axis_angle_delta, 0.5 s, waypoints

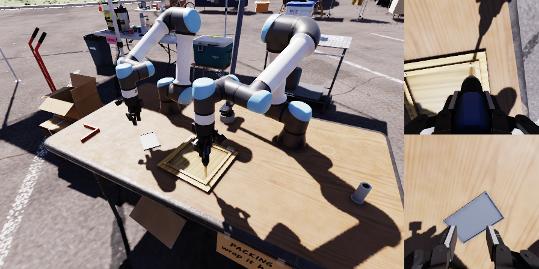R 433 -359 151, 0 0 -100, -96 -28 0, 41. L 546 123 200, 0 1 -100, 97 -26 0, 33. Camera 1122 430 773, -70 -39 -60, -47 88 -3

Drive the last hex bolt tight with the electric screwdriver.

right position: 0.0 0.0 0.0; rotation: -0.98 -0.17 -0.08 0.4
left position: -0.3 0.3 0.0; rotation: -0.43 0.86 0.29 0.4; gripper: 0.0
